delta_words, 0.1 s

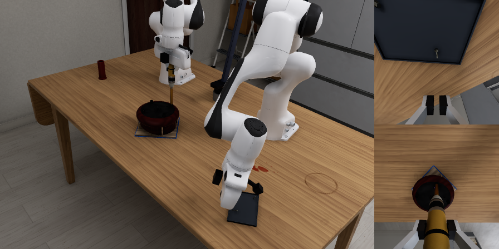R -50 591 1381, -2 100 -2, 66 0 -75, 29. L 140 789 832, -24 97 3, -14 0 -99, 8. Camera 859, 1 53 85, 100 -3 0

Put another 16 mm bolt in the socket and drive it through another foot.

R down 3 tipaway 0 close 29 L open 1
